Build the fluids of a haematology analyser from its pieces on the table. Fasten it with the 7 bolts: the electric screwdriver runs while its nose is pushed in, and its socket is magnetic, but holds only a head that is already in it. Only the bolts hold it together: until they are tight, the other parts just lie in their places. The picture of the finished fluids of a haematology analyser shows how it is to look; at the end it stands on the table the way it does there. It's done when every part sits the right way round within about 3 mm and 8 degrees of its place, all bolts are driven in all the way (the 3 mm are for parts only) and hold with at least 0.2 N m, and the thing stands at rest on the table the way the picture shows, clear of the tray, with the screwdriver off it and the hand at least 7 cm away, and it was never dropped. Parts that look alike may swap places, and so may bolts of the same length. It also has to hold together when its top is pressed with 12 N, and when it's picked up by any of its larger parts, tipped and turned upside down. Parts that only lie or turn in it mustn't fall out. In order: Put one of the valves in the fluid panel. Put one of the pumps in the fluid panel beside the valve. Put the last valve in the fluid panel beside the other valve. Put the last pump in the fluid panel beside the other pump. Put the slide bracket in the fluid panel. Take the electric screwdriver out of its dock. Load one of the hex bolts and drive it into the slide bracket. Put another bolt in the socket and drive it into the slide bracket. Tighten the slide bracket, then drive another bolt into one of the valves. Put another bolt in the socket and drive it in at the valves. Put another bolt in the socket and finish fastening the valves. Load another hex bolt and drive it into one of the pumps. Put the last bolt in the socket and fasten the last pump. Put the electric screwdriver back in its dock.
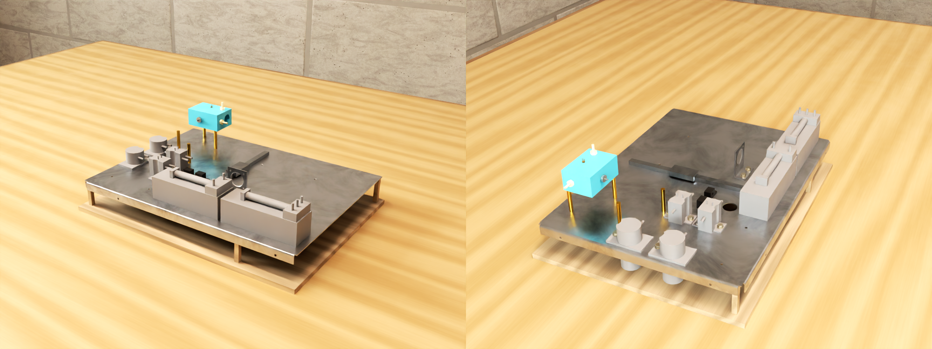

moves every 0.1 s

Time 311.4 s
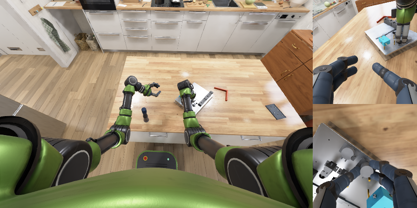C560 R566698367498600499400498506014t500485645i512517647m488515647e555647282 L505668382575547547532536413028t500523646i512478647m488478646e450648286

R500506499
R500506499
R500506499
R500506499
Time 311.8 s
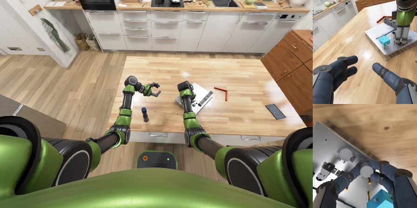C560 R566701368497600501400497505014t500485645i512517647m488515647e555648281 L505668382575547547532536413028t500523646i512478647m488478646e450648286

R500507499
R500507498
R500505499
hold
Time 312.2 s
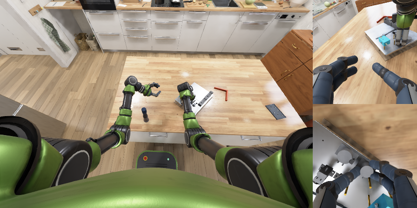C560 R566703367497600501400497506014t500485645i512517647m488515647e555648281 L505668382575547547532536413028t500523646i512478647m488478646e450648286

R500501499t500508498
hold
hold
hold
Rt500508497
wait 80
Rt500506498i500490497
Rt500503499i500496498m500498499
Rt500499500i500501500m500501500
Rt500498500i500502500m500502500
Rt500497500i500503500m500504500
Rt500496500i500504500m500504500
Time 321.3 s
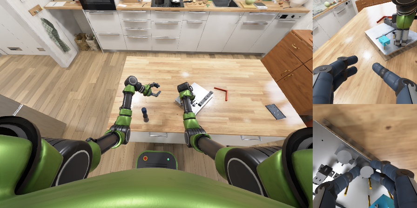C560 R567703367497600501400497506018t500483645i512519647m488517647e555648281 L505668382575547547532536413028t500523646i512478647m488478646e450648286

Rm500504500
Rt500496500i500502500m500503500
R500499499i500499500m500501500 L500500499t500497500i500503500m500502500
R500494499i500499500 L495502498497496500500t500495500i500506500m500505500
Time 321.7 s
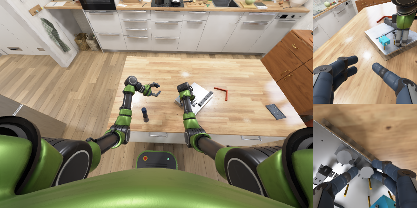C560 R567704367497600501400497506025t500479645i512521647m488521647e555648281 L505668382575547547533536413026t500522646i512479647m488479646e450648286

R500488499 L488504497493492500500t500495500
R499482499501501502500 L480507495488486501500t500495500i500506500m500505500
R497478499502502504500t500502500i500497500m500497500 L473509494484481501500t500495500i500505500m500505500
R491480499504507510500t500505500i500494500m500495500 L466512493480476501500t500498499i500502499m500501499
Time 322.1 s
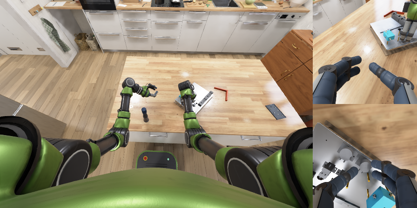C560 R566698367495600502400494507023t500479645i512519647m488519647e555648281 L498671381566555552547523415013t500516646i512486647m488485647e448649282

R484483500506511518500m500495500 L461513492477473501500t500495498i500504498m500504499
R477488500507517525500t500505500i500494500m500495500 L458514492475471502500t500492497i500507498m500506498
R472491501508520529500t500505500m500496500 L457514492474470502500t500492497i500507498m500506498
R468493501506523531500t500503499i500497499m500497499 L457514492474469502500t500494498m500505499
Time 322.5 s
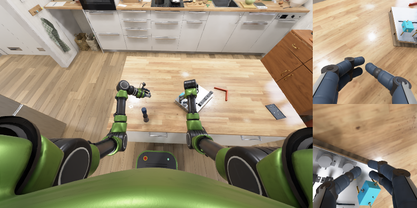C560 R557694368468594515409465525011t500485645i512513647m488514647e557649279 L483677379546572552574501433000t500508643i512492645m488490645e446651277

R466493500505524531500t500506498i500494498m500495498 L457513492474469502500t500505503i500496502m500498502
R466492500502525532500t500508497i500493498m500493498 L456513492474469502500
R467491500500525532500i500494498 L455513493474469502500t500506503
R469490500497525532500t500497502i500503501m500502501 L455514493474470501500
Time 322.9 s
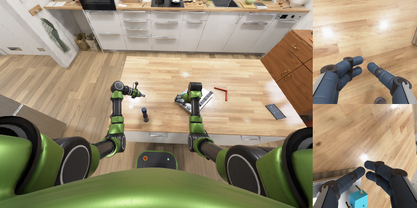C560 R545691369443576531439436546000t500492643i512507645m488508645e559650275 L467682376527588540593487466009t500514646i512488647m488488647e444652275

R470489500495525531500 L456515494474470501500i500499500
R471487500493525531500 L456516494474469502500
R472486499491525531500m500502501 L457516494474469502500
R474485498489524532500 L457517493474469502500
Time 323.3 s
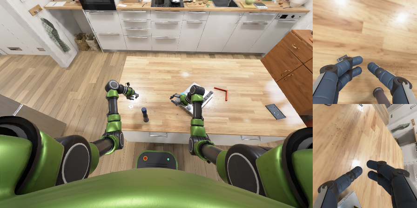C560 R534686369430556545482426565008t500486646i512512646m488512646e560652271 L452688374515597518599484507009t500514646i512487647m488488647e441651278

R476485498488522532500 L459519493474470502500
R478484498486520531500 L462521494475471502500
R479483498484519531500 L466524494477473502500
R481483498484516529500 L475526494480477502500
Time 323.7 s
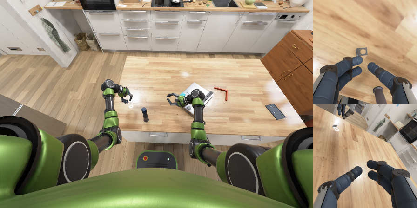C560 R526680369425538555525440576009t500486646i512512646m488512647e560653267 L439696372511599493590493543009t500514646i512487647m488488647e438648283

R484484497484514527500 L483527493484482502500
R487485497486511523500 L491526493490489501500
R490487497488508520500 L497524494
R492489497490506516500 L501522495
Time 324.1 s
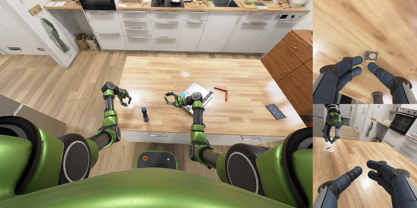C560 R520678365424527559549463579009t500486646i512512646m488512647e558656261 L434708366512598482584500554009t500514646i512487647m488488647e434650282

R494491497492505514500 L503521495
R496493498494503510500 L503515496
L502508497
hold
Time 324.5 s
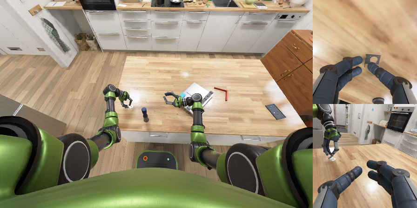C560 R520673368424523560555474579009t500486646i512512646m488512647e560654263 L436710369512598482584500554009t500514646i512487647m488488647e437648285

hold
hold
L500499499
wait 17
L500501499
L501506498
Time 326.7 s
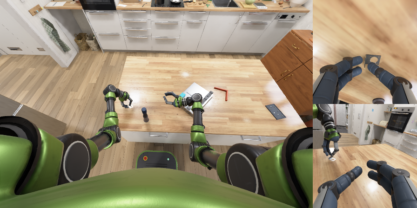C560 R520673368423523560555474580009t500486646i512512646m488512647e560654263 L436711368512598482584500554009t500514646i512487647m488488647e437648285

L501509497500500501500
L502509497
L501507498
L501504498
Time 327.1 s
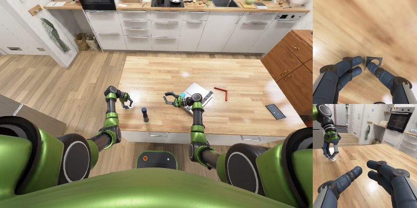C560 R520673368423523560555474580009t500486646i512512646m488512647e560654263 L437714368511598482584501554009t500514646i512487647m488488647e437648285

L500502499
hold
L500500499
hold
Lt500494500i500505500m500505500
hold
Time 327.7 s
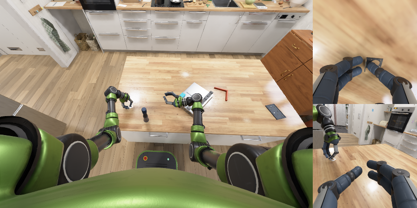C560 R520673368423523560555474580009t500486646i512512646m488512647e560654263 L436714368511598482584501554008t500513646i512488647m488488647e437648285

Li500505500m500506500
Lt500495500i500505500m500506500
Lt500498499i500501499m500501499
Lt500495498i500503499m500503498
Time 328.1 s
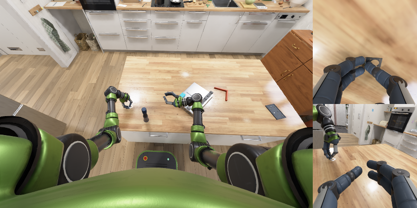C560 R520673369423523560555474580009t500486646i512512646m488512647e560654264 L436714368511598482584501554000t500508646i512492647m488493648e437648285

L501498499t500495497i500503498m500503498
L501494499t500494497i500504498m500505498
L500490499t500495498
L500485499
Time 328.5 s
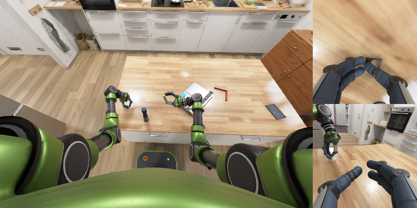C560 R520673368423523560555474580009t500486646i512512646m488512647e560654263 L437713368511598482584501554000t500507645i512492646m488493647e437648284

L500484499i500504499
L500484499
L500488499
L500493500
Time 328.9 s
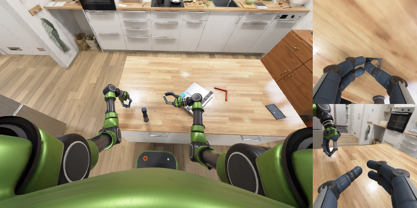C560 R520673368423523560555474580009t500486646i512512646m488512647e560654263 L437708368511598482584501554000t500507645i512492647m488493646e437648284

hold
hold
Lm500504499
hold
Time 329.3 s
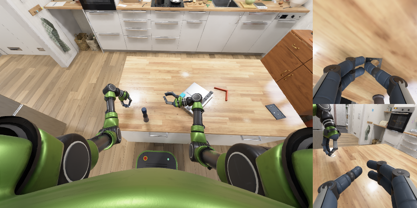C560 R520673368423523560555474580009t500486646i512512646m488512647e560654263 L437707368511598482584501554000t500507645i512492647m488493647e437648284

hold
hold
Lm500504498
hold
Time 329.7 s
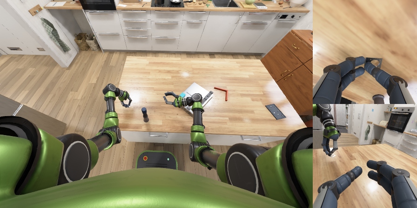C560 R520673368423523560555474580009t500486646i512512646m488512647e560654263 L437707368511598482584501554000t500507645i512492647m488493647e437648284

hold
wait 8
L501499499501500500500i500505498
R500499499497501501500 L506496500504503499500
R500498500493502502500 L514492501508507497500
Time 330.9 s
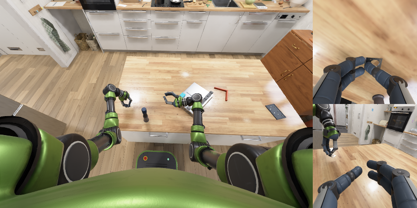C560 R518676365424523560555476580009t500486646i512512646m488512647e558656260 L436709365511598485585499553000t500507645i512492646m488493647e435651280

R500497500489503503500 L523488502512511496500i500504498
R500496500486503504500 L530485502515514495500
R500495500482504505500 L537481504518518494500
R501494501479504506500 L543478506522521492500
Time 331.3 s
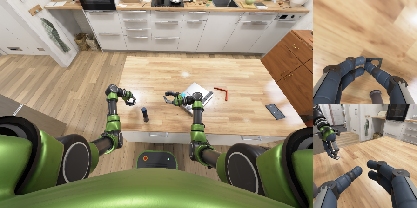C560 R520672369425530559560493580009t500486646i512512646m488512647e560653265 L448702370516599500592485535000t500507645i512492646m488493647e440650279

R500494501476505507500 L548475507524523491500
R500494501475505507500 L551475507526524491500
R500494501476505507500 L551475507526524491500
R500495501478505506500 L550475507526524490500
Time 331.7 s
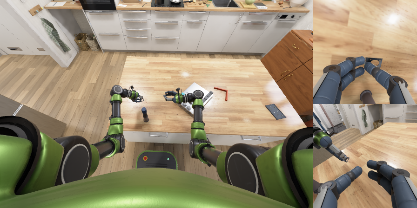C560 R520671369425540553563518575009t500486646i512512646m488512647e560653267 L464694373527594521596471506000t500507645i512492646m488493647e443652274

R499496501481504505500 L549475507526524490500
R497498502484504504500 L550476507526525490500
R494500504489503503500 L548477507525524491500
R491504506494502502500 L546478507524523491500
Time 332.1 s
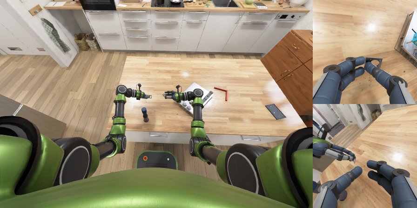C560 R519670371426546548565536566009t500486646i512512646m488512647e560652270 L483685376548579539587465464000t500507645i512492646m488493647e445652274

R489506507 L541479506521520492500
R488506506 L535482505519517493500
R491504504 L528485504515514495500i500504499
R495502502 L523488503513512496500
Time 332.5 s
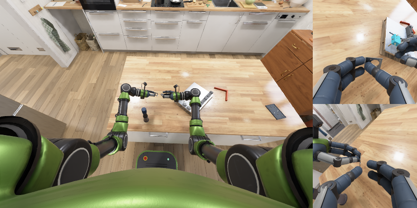C560 R515673373425546548565538566009t500486646i512512646m488512647e560651272 L496678379562566544574470441000t500507645i512492646m488493647e447651277

R498500500 L519490503510510496500
L517492502509509496500
L512493502507506497500
L507496500
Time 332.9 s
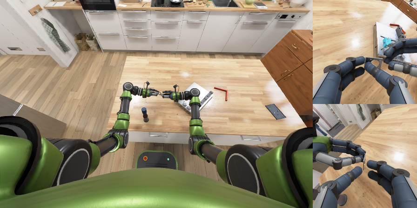C560 R515673373425546548565538566009t500486646i512512646m488512647e559651272 L501676380568559544567473431000t500507645i512492647m488493647e448650281

hold
L500499499500501500500
hold
hold
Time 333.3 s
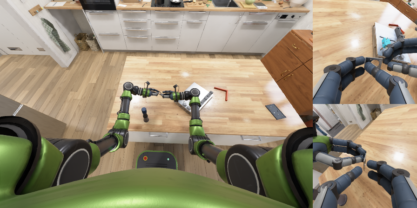C560 R515673373425546548565538566009t500486646i512512646m488512647e560651272 L501676380569558543566474430000t500507645i512492647m488493647e448650281

hold
Li500504498
hold
hold
hold
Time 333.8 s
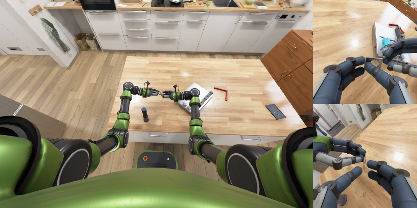C560 R515673373425546548565538566009t500486646i512512646m488512647e560651272 L501676380569558543566473430000t500507645i512492646m488493647e448650281

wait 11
R500500499499500503500
R500500498498501506500
R500500498498502507500
R500500498498502506500
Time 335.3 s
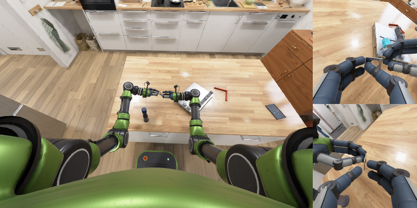C560 R515673373424543548564542564009t500486646i512512646m488512647e560651272 L501676380569558543566473430000t500507645i512492646m488493647e448650281

R499500499
R498501500
R495502502
R493503503
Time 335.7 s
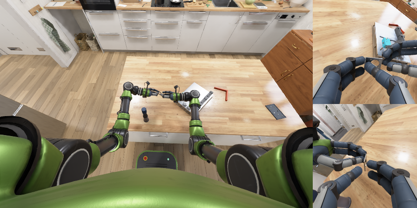C560 R515673373423541548563545563009t500486646i512512646m488512647e560651272 L501676380569558543566474430000t500507645i512492646m488493647e448650281

R492504504
R492503504
R494502503
R496501502
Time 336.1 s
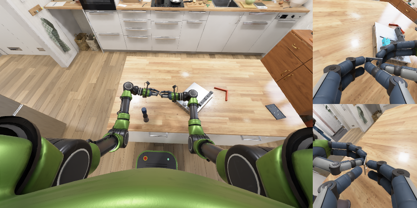C560 R512675375423541548563545563009t500486646i512512646m488512647e559651273 L501676380569558543566473430000t500507645i512492646m488493647e448650281

R497501500
hold
hold
R500499499t500503500i500498500m500498500
Rt500505500i500495500m500495500
